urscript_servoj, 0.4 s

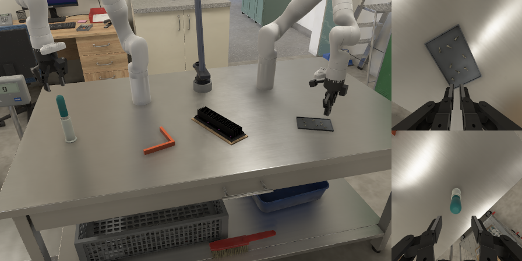R joints -58 19 -11 93 4 68 86, 335 -654 260, 0 0 -100, 64 -77 0, 55. L joints -37 42 -39 101 34 49 121, 505 422 88, 0 0 -100, -64 77 0, 10. Camera 1579 -364 778, -82 17 -54, 21 98 -2
servoj([-1.0112, 0.3341, -0.1902, 1.6199, 0.0625, 1.1951, 1.5036]) # right
rq_move(91) # right
servoj([-0.6406, 0.7384, -0.6851, 1.7657, 0.5986, 0.8604, 2.1205]) # left
rq_move(224) # left

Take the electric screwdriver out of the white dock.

servoj([-1.0039, 0.3392, -0.1887, 1.6350, 0.0720, 1.1734, 1.4944]) # right
